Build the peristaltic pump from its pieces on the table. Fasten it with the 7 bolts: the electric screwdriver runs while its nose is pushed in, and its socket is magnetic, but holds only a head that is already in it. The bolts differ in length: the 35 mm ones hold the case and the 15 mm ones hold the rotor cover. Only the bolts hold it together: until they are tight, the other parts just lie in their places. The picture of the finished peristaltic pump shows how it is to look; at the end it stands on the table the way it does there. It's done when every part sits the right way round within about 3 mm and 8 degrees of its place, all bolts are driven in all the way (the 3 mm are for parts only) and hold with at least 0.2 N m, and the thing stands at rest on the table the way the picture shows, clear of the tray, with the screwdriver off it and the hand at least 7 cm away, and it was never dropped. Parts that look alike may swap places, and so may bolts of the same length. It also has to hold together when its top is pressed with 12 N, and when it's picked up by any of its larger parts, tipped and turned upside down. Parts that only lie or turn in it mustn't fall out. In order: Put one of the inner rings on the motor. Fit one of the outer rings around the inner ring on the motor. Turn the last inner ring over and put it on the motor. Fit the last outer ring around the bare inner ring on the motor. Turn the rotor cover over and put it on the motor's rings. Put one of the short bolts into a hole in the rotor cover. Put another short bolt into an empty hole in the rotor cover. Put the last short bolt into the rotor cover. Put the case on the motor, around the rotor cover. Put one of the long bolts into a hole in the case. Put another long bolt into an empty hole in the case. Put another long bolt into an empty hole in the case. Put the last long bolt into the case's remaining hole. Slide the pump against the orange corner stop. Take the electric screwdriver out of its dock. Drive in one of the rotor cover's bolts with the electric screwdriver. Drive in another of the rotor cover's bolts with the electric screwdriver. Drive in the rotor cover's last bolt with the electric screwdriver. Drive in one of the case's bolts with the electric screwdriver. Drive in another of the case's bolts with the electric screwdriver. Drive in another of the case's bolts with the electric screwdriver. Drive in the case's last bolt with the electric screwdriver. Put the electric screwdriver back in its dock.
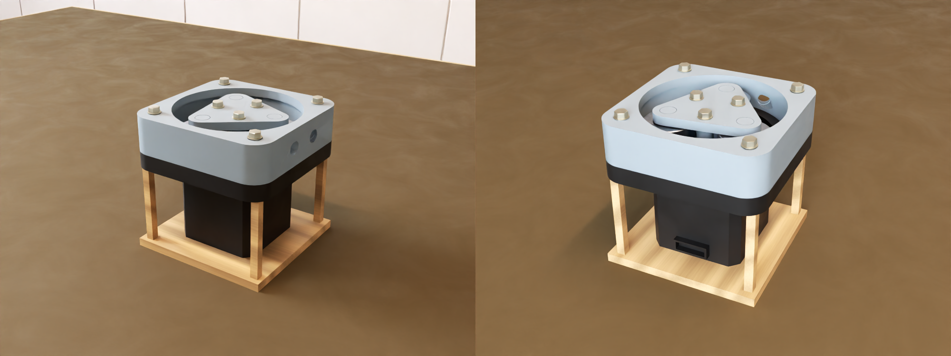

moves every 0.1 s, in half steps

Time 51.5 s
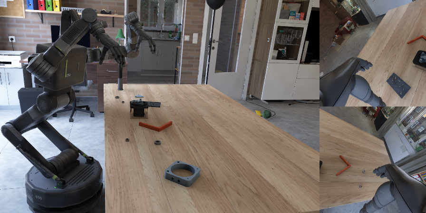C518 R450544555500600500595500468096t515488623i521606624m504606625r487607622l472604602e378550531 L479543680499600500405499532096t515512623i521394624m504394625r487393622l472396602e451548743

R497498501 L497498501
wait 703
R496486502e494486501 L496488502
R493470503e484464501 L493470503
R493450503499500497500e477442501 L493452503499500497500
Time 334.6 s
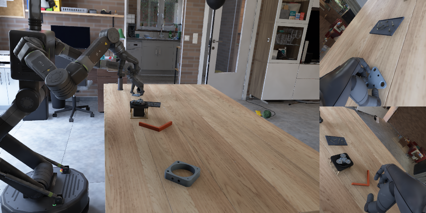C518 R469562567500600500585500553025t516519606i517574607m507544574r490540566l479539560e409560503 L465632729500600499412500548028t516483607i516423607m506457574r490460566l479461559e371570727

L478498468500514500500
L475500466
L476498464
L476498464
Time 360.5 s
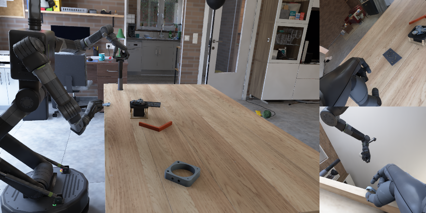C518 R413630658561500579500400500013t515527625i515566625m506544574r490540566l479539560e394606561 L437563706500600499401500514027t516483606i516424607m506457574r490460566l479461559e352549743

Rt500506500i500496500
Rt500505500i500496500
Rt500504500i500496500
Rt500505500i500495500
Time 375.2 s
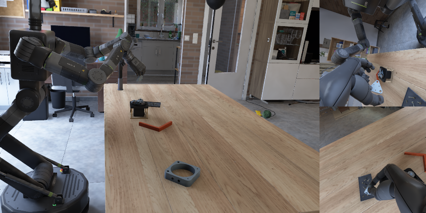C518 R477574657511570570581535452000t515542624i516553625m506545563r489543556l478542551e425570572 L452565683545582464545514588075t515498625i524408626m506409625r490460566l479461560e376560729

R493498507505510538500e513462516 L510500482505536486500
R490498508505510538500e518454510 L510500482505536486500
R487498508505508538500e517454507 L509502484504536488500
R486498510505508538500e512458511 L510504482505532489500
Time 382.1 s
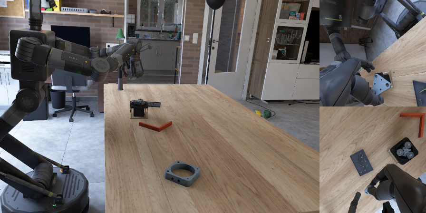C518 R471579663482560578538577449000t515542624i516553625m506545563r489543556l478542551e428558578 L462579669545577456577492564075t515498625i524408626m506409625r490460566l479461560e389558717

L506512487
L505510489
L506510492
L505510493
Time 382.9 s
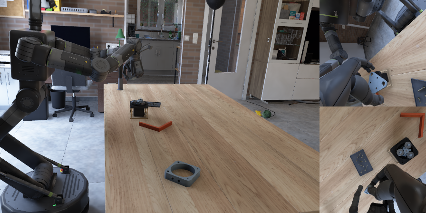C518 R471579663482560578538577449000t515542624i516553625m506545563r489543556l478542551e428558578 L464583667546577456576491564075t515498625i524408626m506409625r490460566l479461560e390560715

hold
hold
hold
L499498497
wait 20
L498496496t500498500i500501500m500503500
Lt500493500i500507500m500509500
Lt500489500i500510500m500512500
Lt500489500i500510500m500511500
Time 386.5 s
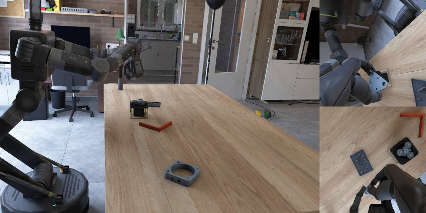C518 R471579663482560578538577449000t515542624i516553625m506545563r489543556l478542551e428558578 L464583667546577456576491564053t515488624i524419625m506421625r490460562l479461556e390560715

Lt500492500r500500497l500500498
Lr500500497l500500498
Ll500500498
Lr500499498l500499498
hold
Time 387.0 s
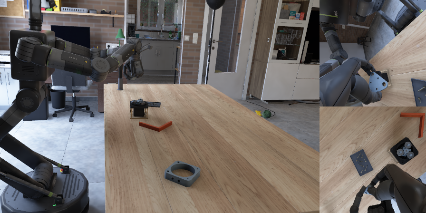C518 R471579663482560578538577449000t515542624i516553625m506545563r489543556l478542551e428558578 L464583667546577456576491564053t515488624i524419625m506421625r490459557l479459552e390560714

Lr499499499
Lr499499499l500499499
hold
Lr500499499l499499499
Lr500498499
hold
hold
hold
Rt501509497 Ll501500500
hold
Lt501491499
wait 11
Rt500506498i501495498
Rt500501500i500499500
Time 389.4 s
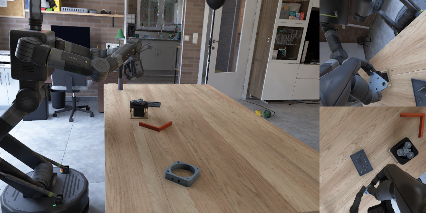C518 R471579663482560578538577449000t515541624i517553625m506545563r489543556l478542551e428558578 L464583667546577456576491564053t515488624i524419625m506421625r490457556l478458551e390560714

Rt500499500i500501500
Rt500499500i500501500
Rt500498500i500502500
Rt500498500i499503500 Li500505500
Rt500492500i499508500m500500502r500499502l500500501
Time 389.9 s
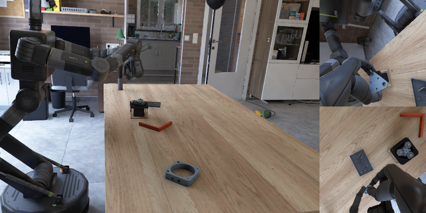C518 R471579663482560578538577449000t515538625i516556625m506545563r489543556l478542551e428558578 L464583667546577457576491564053t515488624i524419625m506421625r490457556l478458551e390560715

Rt500490500i499510500m500497504r500499504l500500503
Rm500500505l501498505
Rm500498505r500499506l501499503
Rm500500507l501498504
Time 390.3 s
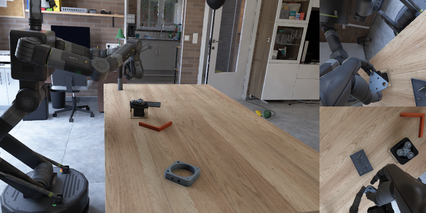C518 R471579663482560578538577449010t515529625i515566625m506543569r490541562l478540556e428558578 L464583667546577457576491564053t515488624i525419626m506422625r490457556l478458551e390560715

Rr500499505
Rm500501504r500500502l501499503
Rr500500502l500500502
hold
R499496497m500500501
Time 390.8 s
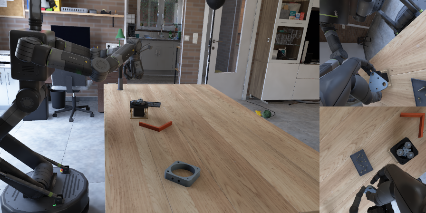C518 R471579663482560578538577449011t515529625i515566625m506543574r490540566l479539559e428558578 L464583667546577457576491564053t515488624i525419626m506422625r490457556l478458551e390560715

R499494494
R501490488
R501486481 Li499505500
R504478473e512482476
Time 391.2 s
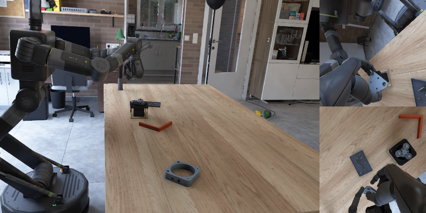C518 R471577661482560578538577449011t515529625i515566625m506543574r490540566l478539559e428558577 L464583667546577456576491564053t515488624i525419626m506422625r490457556l478458551e390560715

R506472467e516472467
R509468462e516468463
R509470462e514472466
R506476470
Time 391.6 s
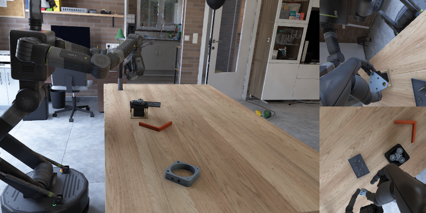C518 R473571654482560578538577449011t515529625i515566625m506543574r490540566l478539559e431552570 L464583666546577457576491564053t515488624i524419626m506422625r490457556l478458551e390560715

R503486482
hold
R498496496
hold
hold
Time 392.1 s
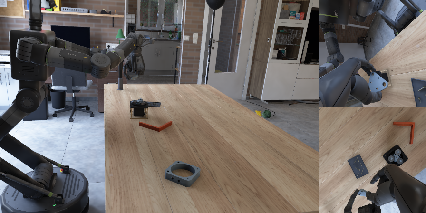C518 R473570653482560578538577449011t515529625i515566625m506543574r490540566l478539559e432551568 L464583667546577457576491564053t515488624i524419626m506422625r490457556l478458551e390560715

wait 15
Li498505499
hold
hold
hold
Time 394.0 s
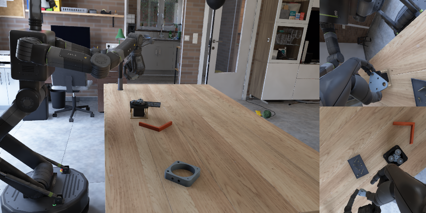C518 R473570653482560578538577449011t515529625i515566625m506543574r490540566l478539559e432551568 L464583667546577457576491564053t515488624i523419625m506422625r490457556l478458551e390560715

hold
Li500505500
hold
hold
hold
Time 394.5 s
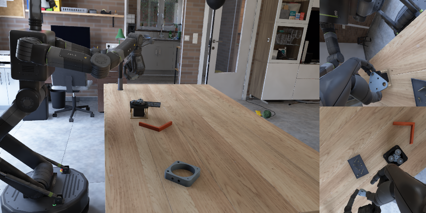C518 R473570653482560578538577449011t515529625i515566625m506543574r490540566l478539559e432551568 L464583667546577457576491564053t515488624i524419625m506422625r490457556l478458551e390560715

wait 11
R499494494 L499498494502498501500
R501490488e504486491 L501498491502494501500
R503484478 L502500487501490503500
R506480467498496496500e508476471 L501502481498484506500
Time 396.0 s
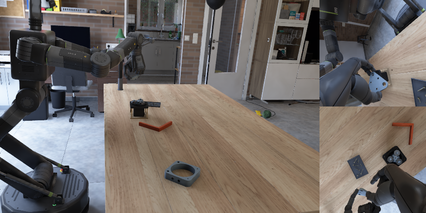C518 R474569651482560578538577449011t515529625i515566625m506543574r490540566l478539559e432549566 L465583665547578459574491567053t515488624i524419625m506422625r490457556l478458551e390560714

R505476457497490493500 L504502473498478510500
R506474446494486491500 L507500466498472513500
R503480439494480488500 L508502460498470513500
R499484438493474485500 L510504461498466513500
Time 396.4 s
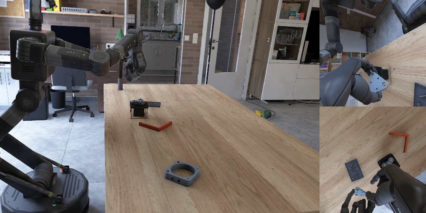C518 R475565641479564573548572450011t515529625i515566625m506543574r490540566l478539559e433546557 L466584660547582466561498580053t515488624i524419625m506422625r490457556l478458551e390562713

R496490439491470482500 L510504461499464516500
R495494441489466480500 L510502458499464516500e505502493
R496494439489466480500 L510502458497464515500
R496494439489466480500 L510502461497464515500
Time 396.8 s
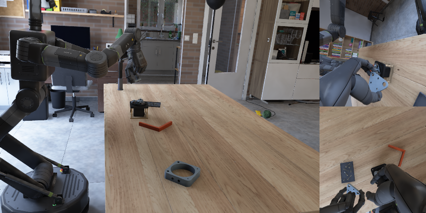C518 R474564628472573563567561459011t515529625i515566625m506543574r490540566l478539559e433546547 L468586652544587478538505593053t515488624i524419625m506422625r490457556l478458551e391564712

R494494442489466480500 L512504462497466515500
R494496442489466480500 L513506460497464515500
R495496443489466480500e489492449 L514504459498464513500
R494494442489468480500 L511502459498464513500
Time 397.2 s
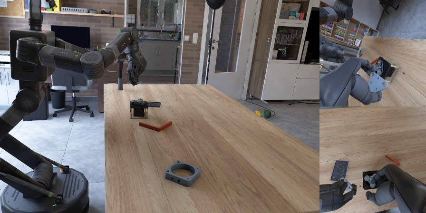C518 R473563615469581549583548473011t515529625i515566625m506543574r490540566l478539560e431545536 L471588644538592487512509599053t515488624i524419625m506422625r490457556l478458551e393564708

R492492441489466480500 L511502459499464516500
R494496442489466480500 L512504462497464515500
R495496443489468480500 L512504462497466515500
R495496443489468480500 L512504462497464515500
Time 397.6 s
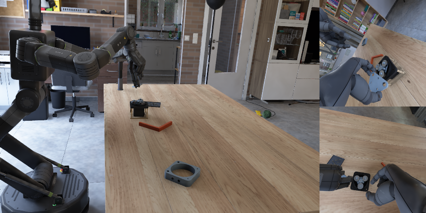C518 R472563603471589535594534491011t515529625i515566625m506543574r490540566l478539559e427545525 L473589636529595495486510598053t515488624i524419625m506422625r490457556l478458551e396564704

R493494444489466480500 L512502462499464516500
R491494443489466480500 L512504462499464516500
R491494443489466480500 L512504462498464513500
R493496444489468480500 L512504462498464513500
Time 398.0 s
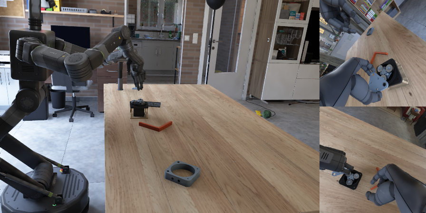C518 R471562590478595521597520512011t515529625i515566625m506543574r490540566l478539559e421545514 L476591628519598500460507591053t515488624i524419625m506422625r490457556l478458551e399562697

R493496444489468480500 L512504462497464515500
R491498443489466480500 L511504464497464515500
R490498444489466480500 L511504466498468513500t500491500
R490496444489468480500 L512510469498470513500e517486461
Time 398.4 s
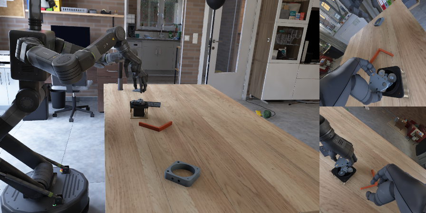C518 R470562578488599509594508534011t515529625i515566625m506543574r490540566l478539559e414545504 L478592621507600502438503578053t515488624i524419625m506422625r490457556l478458551e403561689

R491496450490472483500 L508518474499474512500
R492498458493476485500 L505524479499480509500
R493498471495480489500 L502528487498486506500
R495498479496486492500 L501528496
